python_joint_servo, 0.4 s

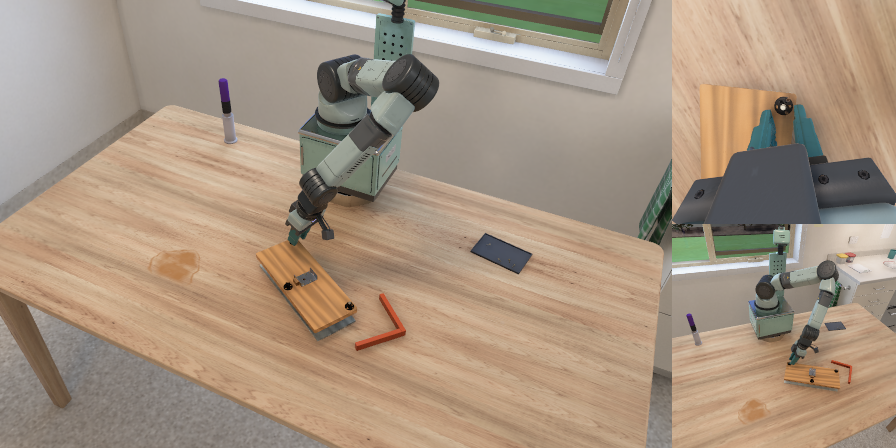R joints -57 63 -49 122 53 33 77, 356 8 82, -8 -34 -94, -97 26 -1, 24. Camera 1369 608 1160, -68 -32 -66, -44 90 1
arm.servo_j([-0.991, 1.092, -0.855, 2.131, 0.930, 0.576, 1.343])
arm.gripper.move(0.024)

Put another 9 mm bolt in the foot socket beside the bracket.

arm.servo_j([-1.049, 0.900, -0.827, 2.224, 0.888, 0.471, 1.090])
